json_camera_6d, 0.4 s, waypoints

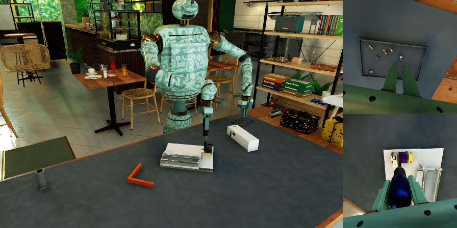R 186 63 1305, 1 92 38, 3 38 -92, 35. L 532 11 1766, 2 93 37, 84 -22 50, 12. Base. Camera 1505, 0 -92 -39
{"right": {"position": [0.186, 0.063, 1.305], "rotation": [0.999, -0.018, 0.026, 0.031, 0.382, -0.923], "gripper": 0.035}, "left": {"position": [0.532, 0.011, 1.766], "rotation": [-0.542, -0.300, 0.785, 0.840, -0.220, 0.496], "gripper": 0.012}, "base": [0.000, 0.000, 0.000]}

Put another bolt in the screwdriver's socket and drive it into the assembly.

{"right": {"position": [0.186, 0.064, 1.306], "rotation": [1.000, -0.015, 0.028, 0.031, 0.384, -0.923], "gripper": 0.024}, "left": {"position": [0.535, 0.017, 1.771], "rotation": [-0.777, -0.215, 0.592, 0.629, -0.307, 0.714], "gripper": 0.012}, "base": [0.000, 0.000, 0.001]}
